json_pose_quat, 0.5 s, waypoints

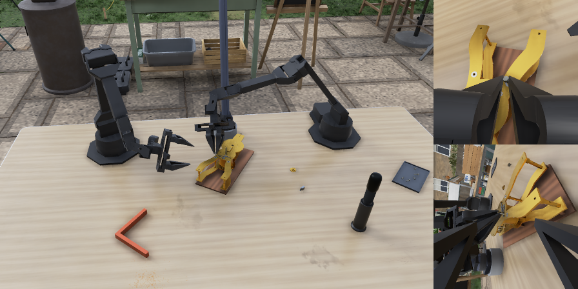R 269 -167 112, -6 95 -31, 36 -27 -89, 66. L 237 -68 95, 66 -3 -75, -31 -93 -23, 6. Camera 1282 -183 918, -79 9 -60, 11 99 0
{"right": {"position": [0.269, -0.167, 0.112], "rotation": [0.581, -0.792, -0.168, -0.084], "gripper": 0.066}, "left": {"position": [0.237, -0.068, 0.095], "rotation": [0.052, -0.917, 0.186, -0.349], "gripper": 0.006}}

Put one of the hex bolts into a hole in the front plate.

{"right": {"rotation": [0.581, -0.792, -0.168, -0.085]}, "left": {"position": [0.237, -0.068, 0.088], "gripper": 0.000}}
